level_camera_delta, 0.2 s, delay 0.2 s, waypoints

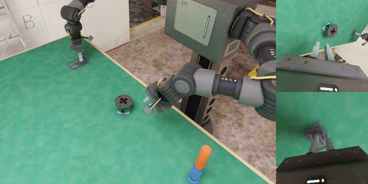R -363 777 1084, 0 100 -1, 36 -1 -93, 22. L 43 649 587, -35 82 45, -51 -57 65, 18. Base. Camera 827, 0 71 71, 100 0 0

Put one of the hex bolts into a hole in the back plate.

R499505500500494500507 L500500500500500500500 B500500500
